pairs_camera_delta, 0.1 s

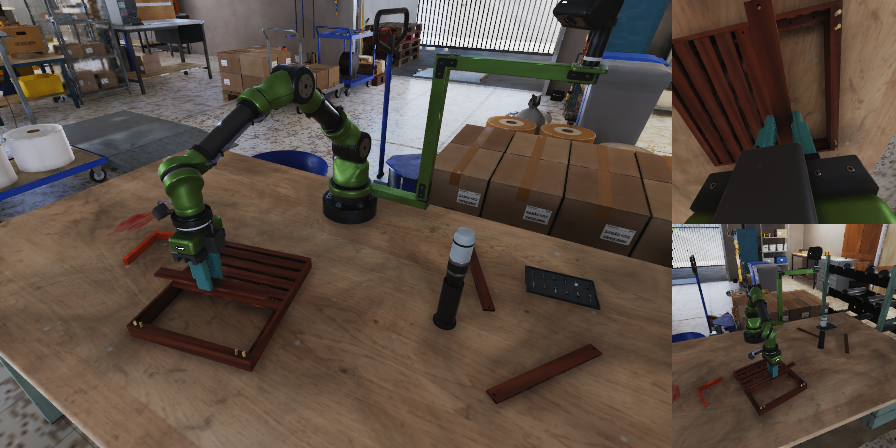R -250 107 718, 3 84 53, -30 52 -80, 24. Camera 586, 1 -84 -54

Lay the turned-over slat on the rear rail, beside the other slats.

position x=+0 y=+3 z=+2 grip=-3
